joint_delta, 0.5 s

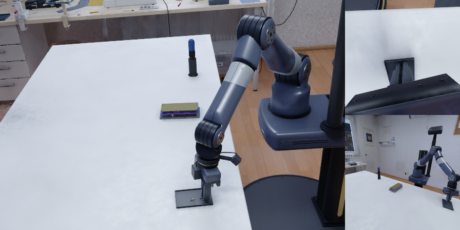R joints -52 55 70 -4 51 -141, 415 430 16, 9 2 -100, -25 97 0, 6. Torso joints 430. Base. Camera 447 1427 900, 4 -86 -51, -100 0 -8

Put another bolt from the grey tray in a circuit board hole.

R508483508513514502494 B500500500
